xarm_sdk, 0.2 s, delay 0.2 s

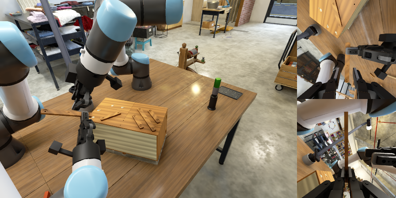R 404 -158 254, -83 47 30, 46 27 84, 6. L 410 -163 339, -51 -29 -81, 81 -47 -35, 31. Camera 855 -306 619, -58 58 -57, 72 70 -3
right.set_servo_cartesian([404.4, -158.5, 254.5, 70.2, -26.2, -110.8])
right.set_gripper_position(64)
left.set_servo_cartesian([410.1, -162.7, 339.0, -156.7, 28.3, 71.6])
left.set_gripper_position(310)

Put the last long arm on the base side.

right.set_servo_cartesian([407.2, -149.2, 256.0, 67.3, -27.8, -108.9])
right.set_gripper_position(0)
left.set_servo_cartesian([410.2, -162.5, 339.0, -156.7, 28.3, 71.6])
